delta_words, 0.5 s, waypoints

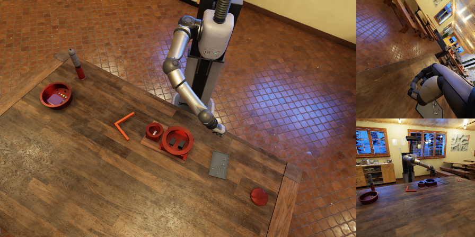R 332 1107 586, 4 100 0, 99 -4 -16, 0, tips 15 34 91, 16 44 92, 6 37 56, -9 35 50. Base. Camera 1168, 9 85 52, 100 -10 0

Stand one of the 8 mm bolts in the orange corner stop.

R left 14 up 9 cw 2 open 1t500503499i501497498m500500500r500500499 B500500500
